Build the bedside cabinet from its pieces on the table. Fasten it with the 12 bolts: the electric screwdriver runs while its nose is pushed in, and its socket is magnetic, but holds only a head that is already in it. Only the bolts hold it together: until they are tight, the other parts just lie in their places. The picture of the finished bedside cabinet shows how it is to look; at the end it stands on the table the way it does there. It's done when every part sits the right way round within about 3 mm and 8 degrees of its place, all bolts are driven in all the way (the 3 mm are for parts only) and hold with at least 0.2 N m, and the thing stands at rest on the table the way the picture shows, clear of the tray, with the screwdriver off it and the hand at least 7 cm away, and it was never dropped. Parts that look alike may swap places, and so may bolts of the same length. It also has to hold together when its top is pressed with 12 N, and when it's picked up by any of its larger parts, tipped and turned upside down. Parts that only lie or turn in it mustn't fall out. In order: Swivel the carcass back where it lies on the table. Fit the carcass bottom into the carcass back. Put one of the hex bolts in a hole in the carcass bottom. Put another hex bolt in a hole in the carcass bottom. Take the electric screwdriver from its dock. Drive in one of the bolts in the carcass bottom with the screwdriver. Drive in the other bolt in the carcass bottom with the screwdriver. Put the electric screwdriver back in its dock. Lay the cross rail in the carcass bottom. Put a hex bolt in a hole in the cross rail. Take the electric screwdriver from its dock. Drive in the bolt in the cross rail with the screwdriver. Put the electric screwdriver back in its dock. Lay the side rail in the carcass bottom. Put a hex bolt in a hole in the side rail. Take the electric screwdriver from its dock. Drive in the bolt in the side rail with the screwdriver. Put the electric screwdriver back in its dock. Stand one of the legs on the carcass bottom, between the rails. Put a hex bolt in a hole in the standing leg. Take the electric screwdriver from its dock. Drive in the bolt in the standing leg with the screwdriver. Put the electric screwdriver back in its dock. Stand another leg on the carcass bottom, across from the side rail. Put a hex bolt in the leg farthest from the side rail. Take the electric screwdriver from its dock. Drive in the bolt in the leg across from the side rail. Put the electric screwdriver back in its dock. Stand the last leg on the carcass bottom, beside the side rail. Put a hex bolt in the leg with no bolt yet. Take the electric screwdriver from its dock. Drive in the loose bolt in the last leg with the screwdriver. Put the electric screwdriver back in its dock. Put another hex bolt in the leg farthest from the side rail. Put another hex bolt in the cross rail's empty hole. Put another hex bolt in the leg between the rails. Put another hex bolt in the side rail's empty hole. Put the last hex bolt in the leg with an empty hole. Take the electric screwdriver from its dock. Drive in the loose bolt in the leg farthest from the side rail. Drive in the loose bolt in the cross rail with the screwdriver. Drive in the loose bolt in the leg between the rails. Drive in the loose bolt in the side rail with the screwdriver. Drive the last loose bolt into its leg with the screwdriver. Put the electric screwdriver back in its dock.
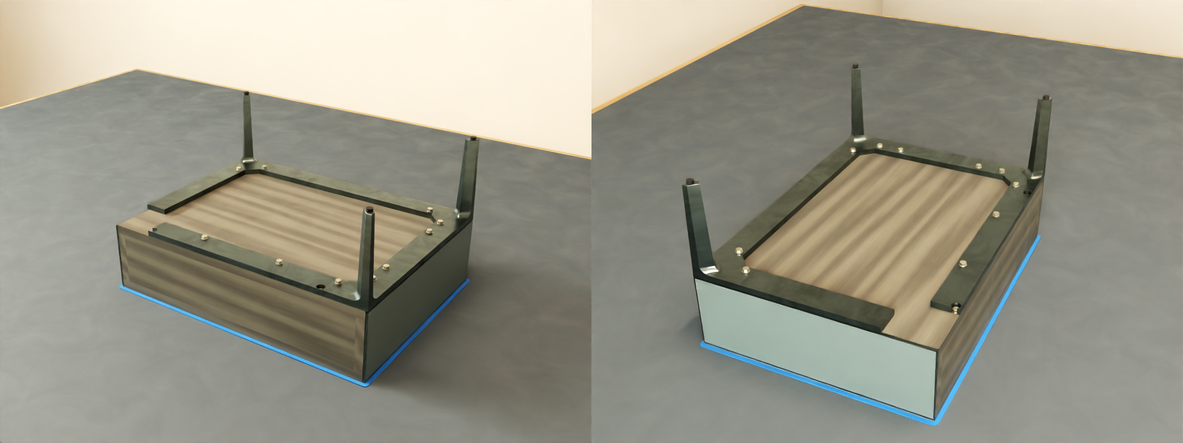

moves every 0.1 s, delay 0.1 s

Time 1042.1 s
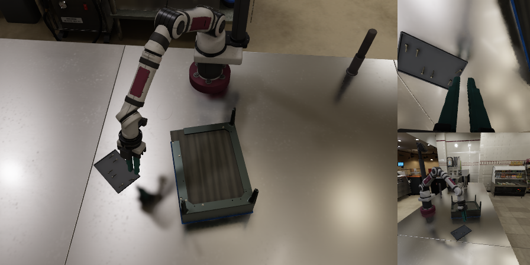C557 R443766382490598482588500452013

R470513528500519501500
R473511526500517501500
R477510524501515501500
R482508520500512501500
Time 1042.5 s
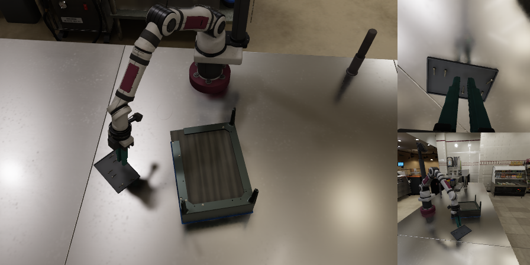C557 R432771393485598485573500431013

R487506515500508500500
R491503509500504500500
R496501504501502500500
hold
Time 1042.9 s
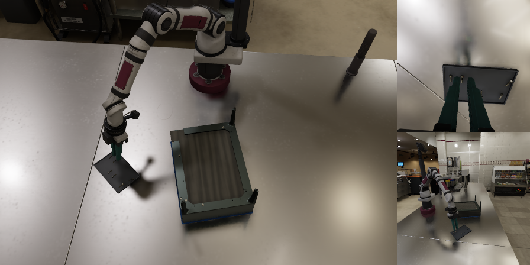C557 R428772397484598486567500426013

hold
hold
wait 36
R500502500
R500505499
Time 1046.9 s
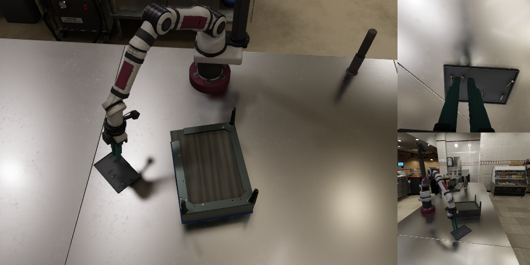C557 R428772398484598486567500426013

R500508499
R500511500
R500512501
R499508501
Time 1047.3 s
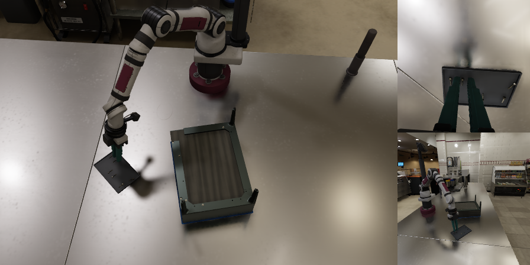C557 R428776397484598486567500426013

R499504500
R500501500
R500501500500501500487
hold
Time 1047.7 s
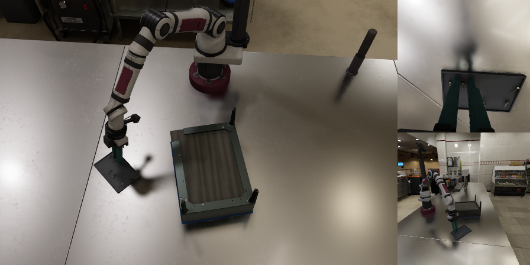C557 R428778398484598486567500425013

hold
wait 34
R501500500
R501496500
R502491499
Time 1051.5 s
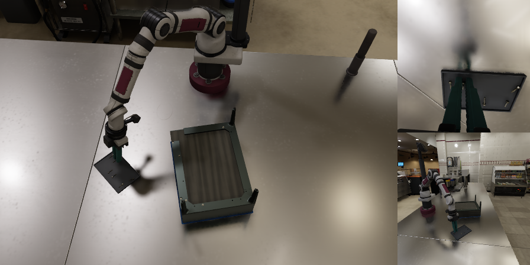C557 R428777398484598486566500425006

R504484498500501499500
R508479496500503496500
R516475493499506493500
R525473491499508490500
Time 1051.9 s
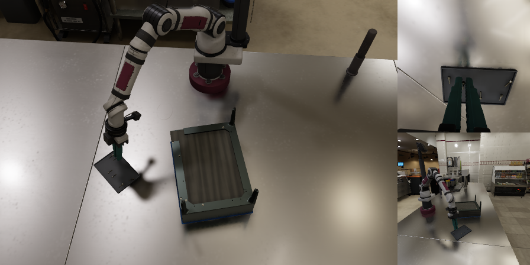C557 R430770396487598486564498423006

R533475488499510488500
R539479486500512486500
R540482484500512484500
R540484482499512484500
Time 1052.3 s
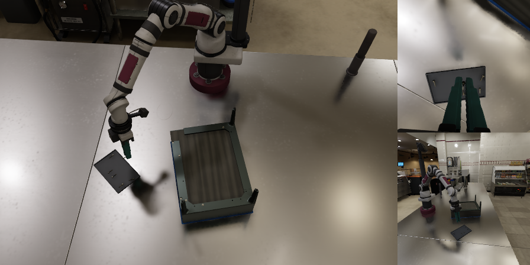C557 R445760391501599487550488414006

R541486482499512484500
R543488483500512483500
R545489483500511483500
R545489483500510483500
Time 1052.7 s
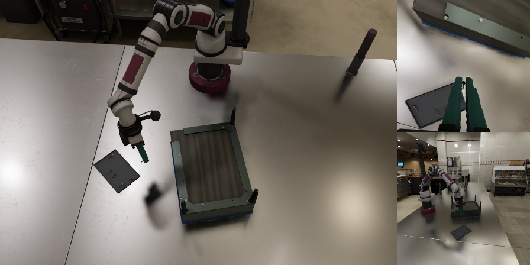C557 R462755384521597484531478407006

R546489483501510483500
R545490483501510482500
R545491484501510482500
R544491484501510482500
